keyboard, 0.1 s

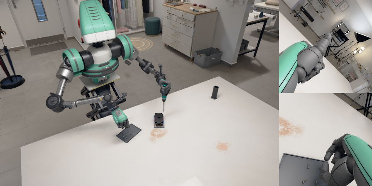R -118 896 903, 19 98 2, 52 -8 -85, 0, tips 18 38 106, 19 57 107, 6 44 72, -10 40 64, -21 39 58. L 100 708 1017, -55 0 -83, -83 3 55, 0, tips 66 -95 80, 22 -39 69, 5 -37 70, -11 -33 67, -28 -39 72. Base. Camera 1738, -2 58 82, 100 4 0

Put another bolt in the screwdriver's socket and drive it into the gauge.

R> a6 f5 w2 e6 j2 middle 0 0 1 ring 0 0 1 L> d2 r4 ring 0 1 -1
